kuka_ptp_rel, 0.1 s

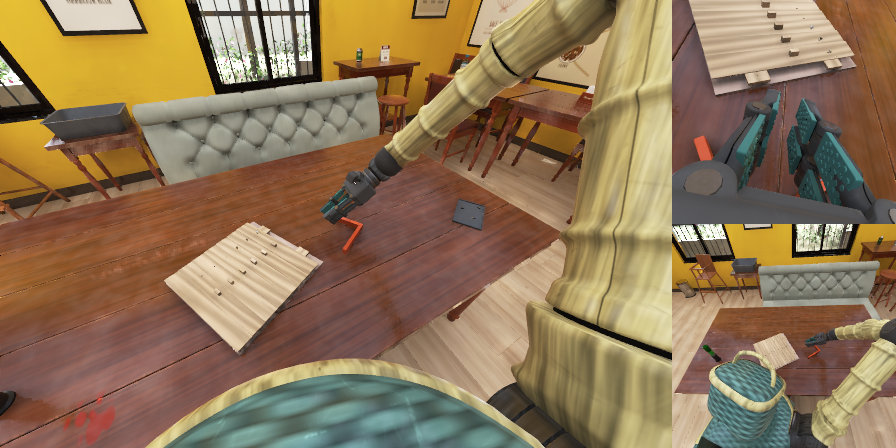R joints 142 21 9 113 37 -50 47, 648 -104 96, -13 78 -62, 99 17 0, 20. Torso joints 457. Base. Camera 131 -17 550, 71 -14 -69, -20 -98 0

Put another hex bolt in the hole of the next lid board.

PTP_REL {A1 0.98, A2 -0.02, A3 -2.11, A4 -0.17, A5 -1.37, A6 -0.28, A7 0.22}
